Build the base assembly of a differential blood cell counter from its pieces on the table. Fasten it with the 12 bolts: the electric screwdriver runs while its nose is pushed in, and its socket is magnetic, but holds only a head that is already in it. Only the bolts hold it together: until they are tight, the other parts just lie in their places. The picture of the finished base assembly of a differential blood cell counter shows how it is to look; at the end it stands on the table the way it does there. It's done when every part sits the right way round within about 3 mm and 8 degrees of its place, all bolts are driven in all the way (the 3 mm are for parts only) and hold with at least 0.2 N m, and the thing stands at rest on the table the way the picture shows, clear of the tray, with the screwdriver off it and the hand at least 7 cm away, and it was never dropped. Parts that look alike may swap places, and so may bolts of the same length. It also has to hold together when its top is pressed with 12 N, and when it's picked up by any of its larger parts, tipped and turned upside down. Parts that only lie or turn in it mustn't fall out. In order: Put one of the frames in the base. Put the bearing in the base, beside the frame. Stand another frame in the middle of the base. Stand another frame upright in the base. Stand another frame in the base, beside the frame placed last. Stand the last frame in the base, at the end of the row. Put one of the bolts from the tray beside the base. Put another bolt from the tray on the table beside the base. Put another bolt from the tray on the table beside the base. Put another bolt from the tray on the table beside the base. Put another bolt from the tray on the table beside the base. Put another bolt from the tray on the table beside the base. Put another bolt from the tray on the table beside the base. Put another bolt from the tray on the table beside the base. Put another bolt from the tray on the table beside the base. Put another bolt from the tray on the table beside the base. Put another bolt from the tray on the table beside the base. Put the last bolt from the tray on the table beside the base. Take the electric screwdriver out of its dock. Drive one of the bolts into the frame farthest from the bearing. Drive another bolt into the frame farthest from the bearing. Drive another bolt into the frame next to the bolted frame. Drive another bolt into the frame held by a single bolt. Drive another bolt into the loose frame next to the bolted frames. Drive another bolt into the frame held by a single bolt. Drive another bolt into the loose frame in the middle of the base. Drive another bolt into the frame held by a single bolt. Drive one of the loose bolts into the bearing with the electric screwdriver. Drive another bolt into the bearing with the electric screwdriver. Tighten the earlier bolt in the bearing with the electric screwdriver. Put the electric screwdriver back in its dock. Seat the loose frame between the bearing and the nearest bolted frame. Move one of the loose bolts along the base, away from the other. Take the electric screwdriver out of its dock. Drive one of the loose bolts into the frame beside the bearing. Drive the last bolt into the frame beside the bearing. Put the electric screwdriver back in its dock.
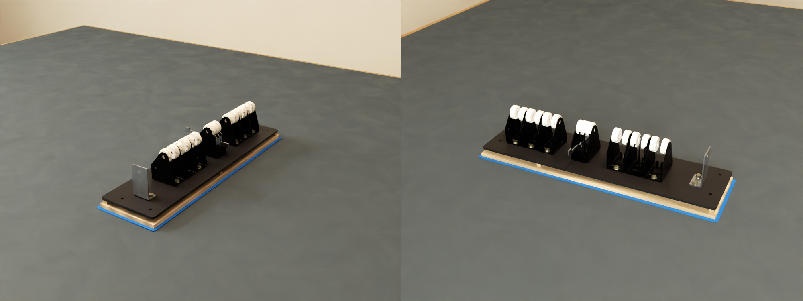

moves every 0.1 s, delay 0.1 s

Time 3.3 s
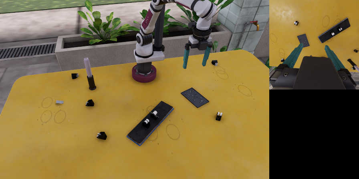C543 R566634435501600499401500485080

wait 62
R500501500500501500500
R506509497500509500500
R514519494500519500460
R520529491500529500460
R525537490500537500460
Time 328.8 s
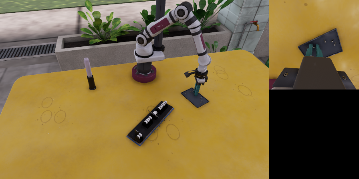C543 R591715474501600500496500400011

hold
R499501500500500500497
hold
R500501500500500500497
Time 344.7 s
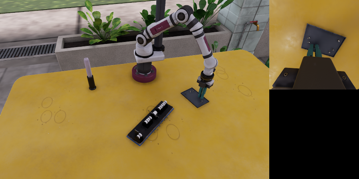C543 R595712462499600499430500571006

R475495472500470500500
R469498469500465500500
R465499471500463501500
R463499474499462501500
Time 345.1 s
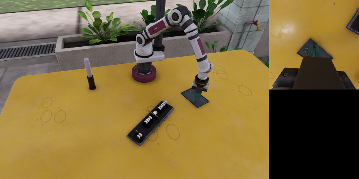C543 R584710450500600500405500532006

R460499476499463501500
R457499477499463501500
R457499478499463501500
R456499480499462501500
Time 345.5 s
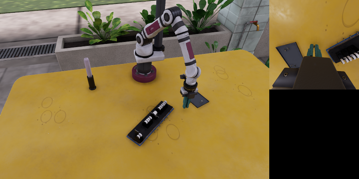C543 R564710438501600499405501470006

R458499482500463501500
R463501485500467501500
R472508490499474502500
R482513494499483502500
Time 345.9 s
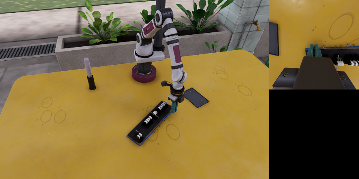C543 R550710432502600500427501431006

R491514498
R496511500
R498507502
R499503502
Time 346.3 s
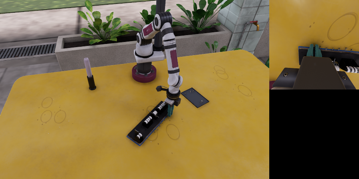C543 R546715432501600500435500424006

R499502501
R500502501
R500502500
R500501500
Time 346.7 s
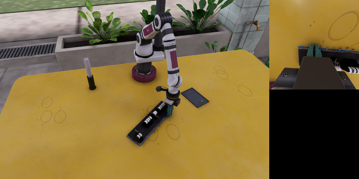C543 R546716432501600499435500424006

hold
R500501500500500500505
hold
hold
hold
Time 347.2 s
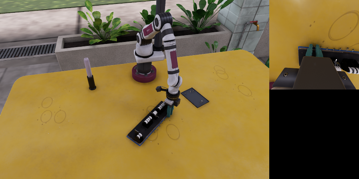C543 R546716432501600499435500424011

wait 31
R500500500
R499495500
R499489501
R509487503500497500500
R522489506500494500500
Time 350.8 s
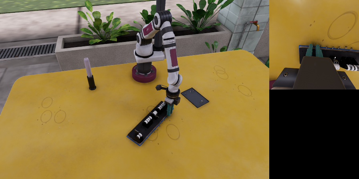C543 R547713433501600499436500423011

R535491509500491500500
R545493511500489500500
R549495515501488499500
R549495518501488499500
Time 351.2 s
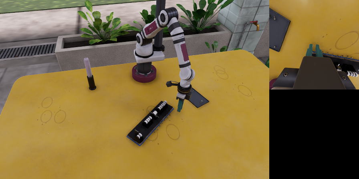C543 R565709438500600499449499414011

R548496521500487499500
R546498523500487499500
R543499525501488499500
R540500527501489499500
